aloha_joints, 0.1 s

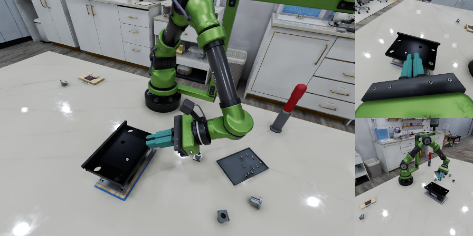R joints -42 37 9 102 -90 112 -83, 342 136 139, 26 -86 -44, -90 -38 23, 6. Camera 607 294 500, -70 -25 -67, -38 92 6
[-0.731, 0.641, 0.150, 1.785, -1.566, 1.963, -1.451, 0.06]

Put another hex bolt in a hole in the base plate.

[-0.711, 0.674, 0.100, 1.796, -1.622, 2.038, -1.379, 0.00]
